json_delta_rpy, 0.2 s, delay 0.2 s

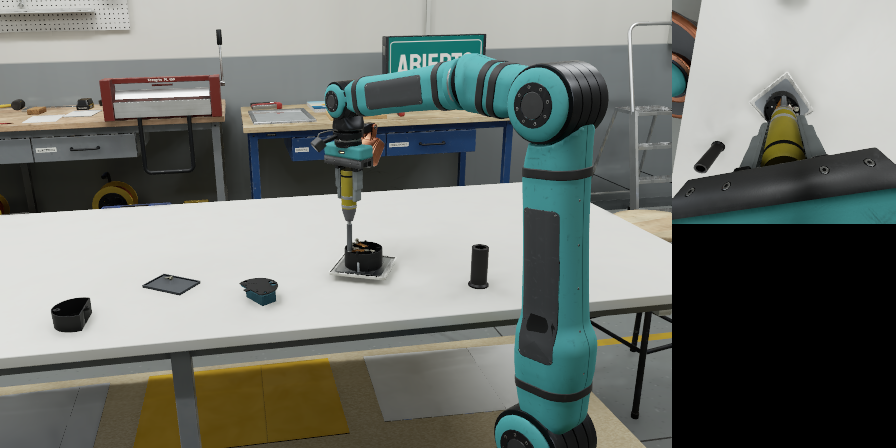R 587 257 207, 1 -1 -100, 77 64 0, 36. Camera -814 509 607, 94 -15 -32, -16 -99 -2

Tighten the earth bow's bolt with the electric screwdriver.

{"arm": {"grip": 0.24}}
